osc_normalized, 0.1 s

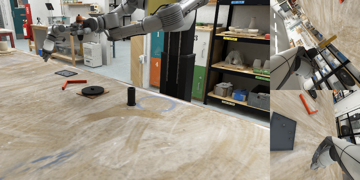R 597 -653 98, 22 -43 -88, 60 77 -22, 0, tips 19 45 122, 20 57 123, 7 48 68, -11 47 60. L 730 -59 346, 92 38 -11, -37 92 9, 0, tips 22 -64 115, 22 -41 73, 6 -40 73, -10 -36 68. Base. Camera 1307 857 457, -69 -63 -35, -67 74 1

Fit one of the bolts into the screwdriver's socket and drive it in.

[0.090, -0.013, 0.076, -0.053, -0.098, -0.034, 1.00, 0.000, 0.000, 0.000, 0.000, 0.000, 0.000, 0.000, 0.000, 0.000, 0.000, 0.000, 0.000, 0.000, 0.000, 0.000, 0.000, 0.000, 0.000, 1.00, 0.000, 0.000, 0.000, 0.000, 0.000, 0.000, 0.000, 0.000, 0.000, 0.000, 0.000, 0.000, 0.000, 0.000, 0.000]
